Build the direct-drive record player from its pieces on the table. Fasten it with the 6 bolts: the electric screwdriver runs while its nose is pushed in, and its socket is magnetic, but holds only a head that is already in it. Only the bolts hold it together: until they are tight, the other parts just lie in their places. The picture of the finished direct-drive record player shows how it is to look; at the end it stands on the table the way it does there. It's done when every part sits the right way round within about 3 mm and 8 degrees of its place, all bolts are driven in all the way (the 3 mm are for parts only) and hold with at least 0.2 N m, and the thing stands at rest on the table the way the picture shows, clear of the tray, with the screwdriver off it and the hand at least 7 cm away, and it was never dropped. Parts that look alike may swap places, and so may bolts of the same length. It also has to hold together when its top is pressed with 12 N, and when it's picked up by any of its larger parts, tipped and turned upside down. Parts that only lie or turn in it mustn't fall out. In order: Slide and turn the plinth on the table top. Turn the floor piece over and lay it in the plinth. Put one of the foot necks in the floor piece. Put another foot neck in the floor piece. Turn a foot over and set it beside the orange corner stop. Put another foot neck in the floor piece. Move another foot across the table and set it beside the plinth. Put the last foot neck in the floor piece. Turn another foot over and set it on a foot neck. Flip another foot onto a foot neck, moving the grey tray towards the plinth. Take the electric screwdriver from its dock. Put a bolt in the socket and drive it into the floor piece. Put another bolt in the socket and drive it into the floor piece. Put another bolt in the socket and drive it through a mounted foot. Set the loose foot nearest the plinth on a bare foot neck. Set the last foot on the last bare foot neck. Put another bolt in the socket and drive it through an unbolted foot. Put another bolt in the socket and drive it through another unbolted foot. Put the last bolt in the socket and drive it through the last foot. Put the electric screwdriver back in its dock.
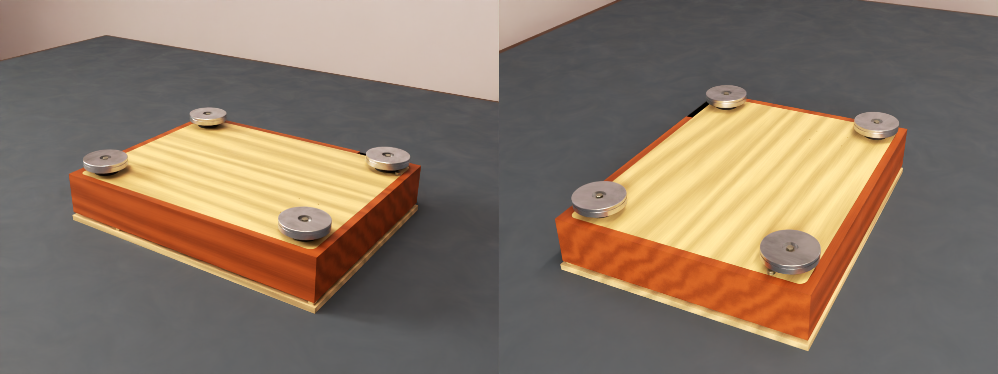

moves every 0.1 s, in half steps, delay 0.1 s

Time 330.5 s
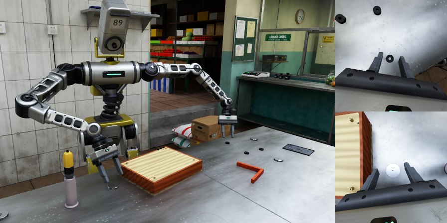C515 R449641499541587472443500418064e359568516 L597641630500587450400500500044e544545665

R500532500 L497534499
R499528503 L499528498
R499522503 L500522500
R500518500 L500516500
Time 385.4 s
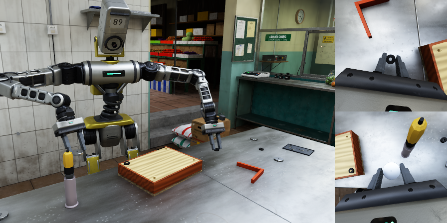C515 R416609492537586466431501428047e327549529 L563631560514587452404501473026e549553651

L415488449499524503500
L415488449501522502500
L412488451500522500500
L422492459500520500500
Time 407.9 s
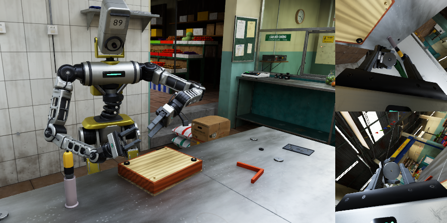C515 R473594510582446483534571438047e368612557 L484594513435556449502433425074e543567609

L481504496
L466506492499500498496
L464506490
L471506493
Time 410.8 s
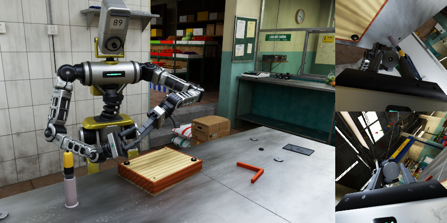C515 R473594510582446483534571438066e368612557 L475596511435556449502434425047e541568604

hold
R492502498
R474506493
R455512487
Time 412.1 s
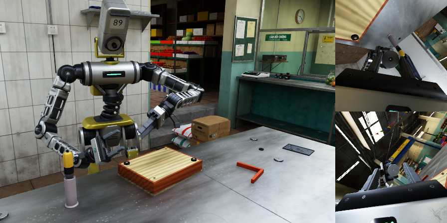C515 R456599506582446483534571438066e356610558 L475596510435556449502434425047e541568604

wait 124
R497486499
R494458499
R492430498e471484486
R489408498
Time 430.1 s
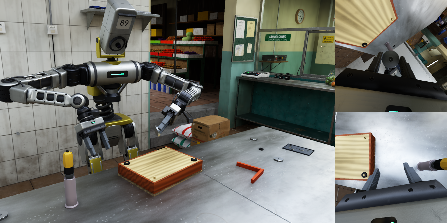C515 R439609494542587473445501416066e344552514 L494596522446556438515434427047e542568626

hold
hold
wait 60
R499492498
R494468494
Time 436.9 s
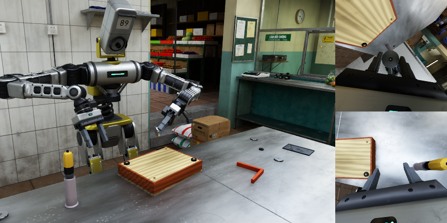C515 R436595491542587473445500416066e341547516 L494596522446556438515434427047e542568626

R452452433500522500495
R444478424500526500500
R439496423500528500500
R436502420500530500500
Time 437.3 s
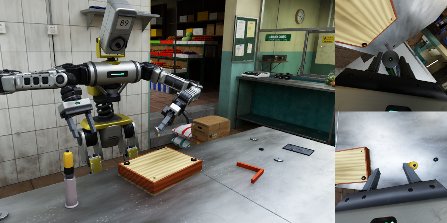C515 R425586476537587467433501426064e336545519 L494596522446556438515434427047e542568626

R437500417500530500497
R438500419498530501507
R439502420498530501500
R439500420500530500500
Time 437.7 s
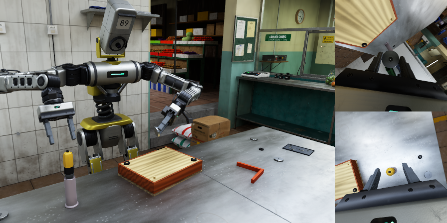C515 R411586458529587459418501443061e335545520 L494596522446556438515434427047e542568626

R439498420500530500500
R441500419498530501500
R442508421498528501503e517498486
R446528428498524501500
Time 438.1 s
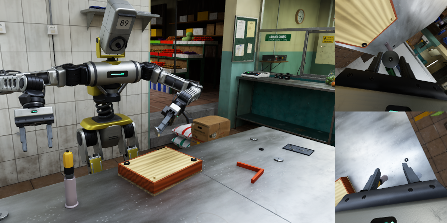C515 R398587441519587454407501463064e338545518 L494596522446556438515434427047e542567626

R454552439497520499495
R471578461
R485592478
R493598486500500500500
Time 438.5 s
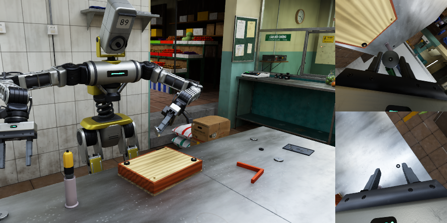C515 R389600430514587452403501474059e342549516 L494596522446556438515434427047e542567626

R491596487
R492594488
R492594488e524526489
R494592487
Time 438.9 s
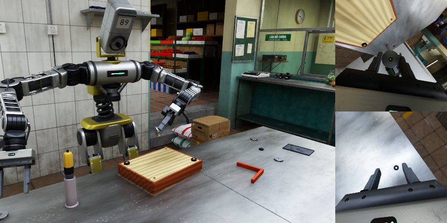C515 R388621427514587452403501474059e346555513 L494596522446556438515434427047e542568626

R494584487
R493570493
R493548497
R497524499498500501500
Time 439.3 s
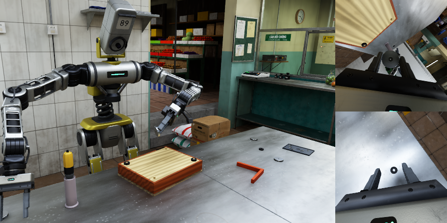C515 R386638424514587452403501474059e352562512 L494596522446556438515434427047e542568626

hold
hold
hold
hold
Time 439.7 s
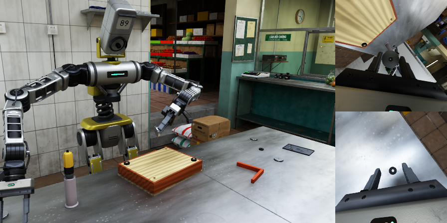C515 R386639424513586451403500474059e353562512 L494596522446556438515434427047e542568626

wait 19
R500506500500500500484
R500520500
R500532500500500500492
R498532501
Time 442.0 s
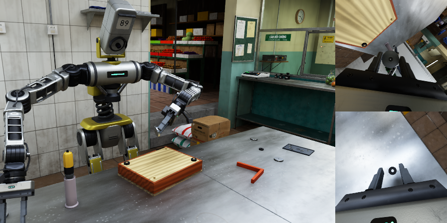C515 R386643424513586452403500474039e354564512 L494596522446556438515434427047e542568626

R499526503
R501520502
R502514499
hold
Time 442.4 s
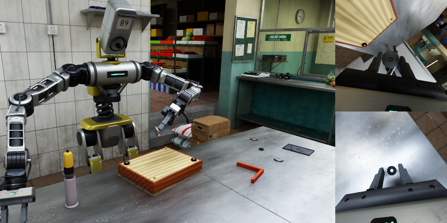C515 R386648425513586451403500474039e357567511 L494596522446556438515434427047e542568626

hold
R498500501500500500461
hold
R500500500
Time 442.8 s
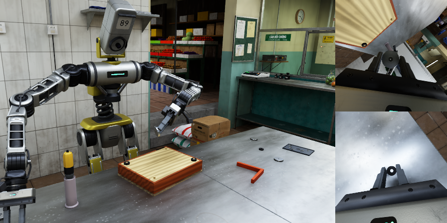C515 R386648425513586451403500474025e356567512 L494596522446556438515434427047e542568626

hold
hold
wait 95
R502482503 L513504513497506488500
R507452507 L532510534492514467500
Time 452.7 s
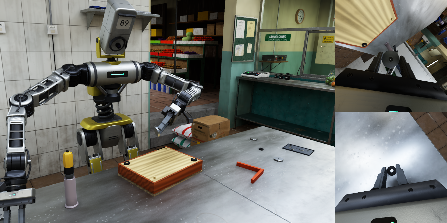C515 R386647425513586451403500474025e356566512 L495597523447558438512432427047e542567627

R511424509 L549514551489520452500
R516406513 L557516560489524445500
R518398512 L560518563491526441500
R519398511 L560518563493528440500
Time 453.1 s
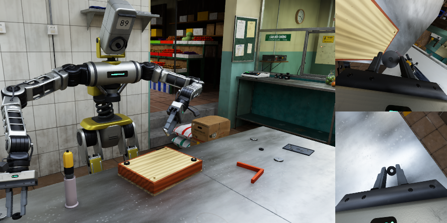C515 R389628427513586451403500474025e347557513 L507600535463571441471430434047e546562637

R521398510 L561518562496530440500
R518398509 L562520564498530443500
R516398509 L561520565501530444500
R514398510 L558518565502532443500
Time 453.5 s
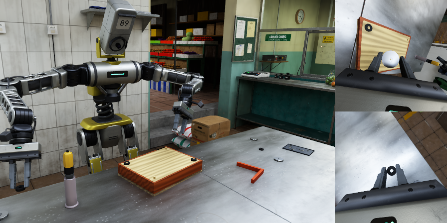C515 R393605430513586451403500474025e343550515 L520604549484582445430451448047e547557649

R520404515e497472499 L560518563506532441500
R531410525 L562518564507532442500
R552434537 L558516557508528451500
R574466552503496501500 L547516548509522460500
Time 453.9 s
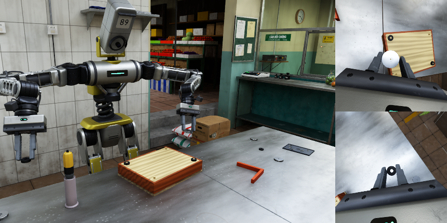C515 R400586435513586451403500474025e343545514 L533608563507586450407488466047e545553660

R585488558 L529510529507514474500
R586498560500496500500 L512504511
R586502563500496500500
R583502562500496500500e534498482
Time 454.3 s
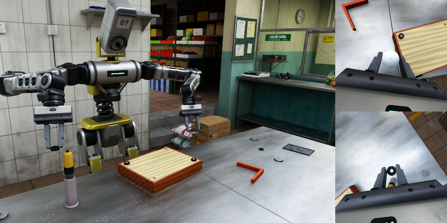C515 R419585449515587452404500471025e349546511 L537609567514586452404500472047e545552663

R583500562500496500500 L499498498500500500500
R586496563502494499500
R586496563 L500500500
R583496562500496500500
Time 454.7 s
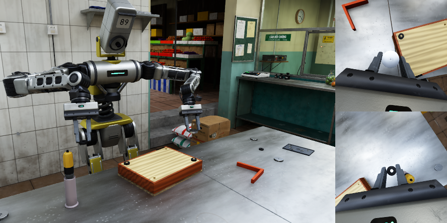C515 R437584462516587453405501468025e359546506 L537609567514586452404500472047e545552663

R583500562500496500500e563496482
R584502564500496500500
R587500562500494500500
R588502559
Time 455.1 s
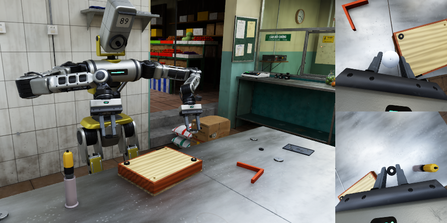C515 R456584476518587454406500465025e375546503 L537609567514586452404500472047e545551663

R588500559500496500500
R586500560500496500500e587494500
R581514559500496500500 Le502506499
R572536553500496500500
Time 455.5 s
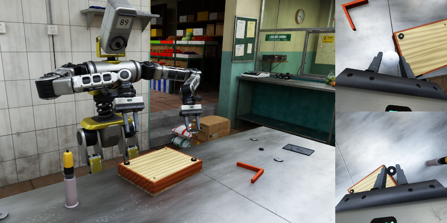C515 R475586489518587454407500462025e394546503 L537609567514586452404500472047e545552663

R554562541
R535588527
R523602516
R519606514
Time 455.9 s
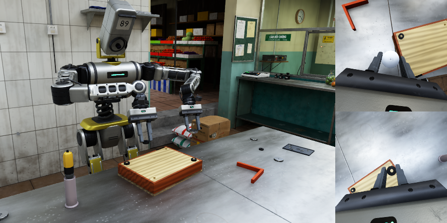C515 R484603496519587454408500461025e403555505 L537609567514586452404500472047e545552663

R516604513
R515600512
R512586511
R511568509
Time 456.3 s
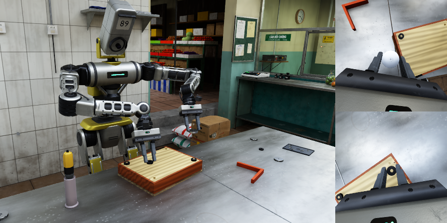C515 R487624498519587454408500461025e407566509 L537609567514586452404500472047e545552663

R507542507
hold
R500502500
hold
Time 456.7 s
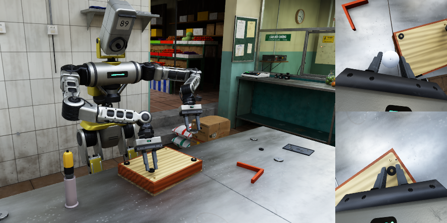C515 R488630499519587454408500461025e408568510 L537609567514586452404500472047e545552663

hold
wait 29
R502500496
R507502486503500501500
R512502478506500501500
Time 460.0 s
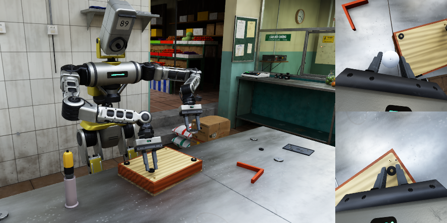C515 R489630498519587455408500461025e409568510 L537609567514586452404500472047e545552663

R510502476506500501500
R509502477507500503500
R508504480509500503500
R507506486509500503500
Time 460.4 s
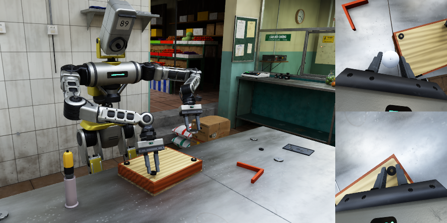C515 R491631493517590459408500461025e411568511 L537609567514586452404500472047e545552663

R505506489511500505500
R503506491517500508500
R501506494527500511500
R501506497528500513500
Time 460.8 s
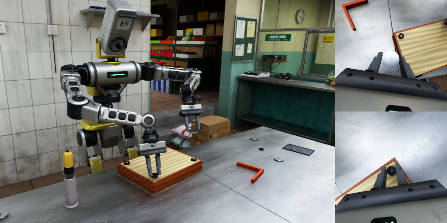C515 R492632491513595470408500461025e415567513 L537609567514586452404500472047e545552663

R502504499523500509500
R501504502513500505500
R498502504
R498502504
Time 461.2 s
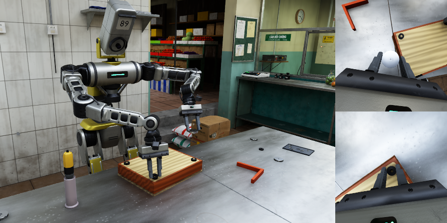C515 R492633491507598484408500461025e418567514 L537609567514586452404500472047e545552663

R499502506
hold
R497502502496500498500
R495502503489500495500e483496492
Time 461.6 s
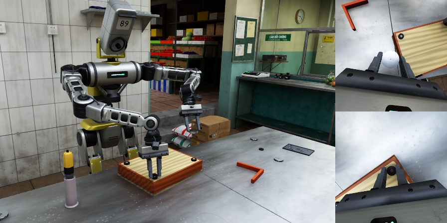C515 R492633491507598483408500461025e417567514 L537609567514586452404500472047e545552663

R496502505481500493500
R498502504477500491500
R498502504473500489500
R498504504473500489500
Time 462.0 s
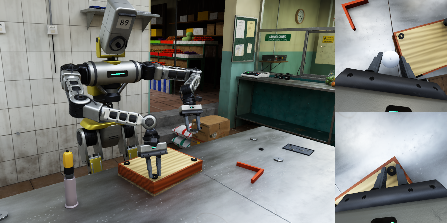C515 R492633491514594468408501461025e413567512 L537609567514586452404500472047e545551663

R498504504479500490500
R498504501486500493500
R497506499
hold
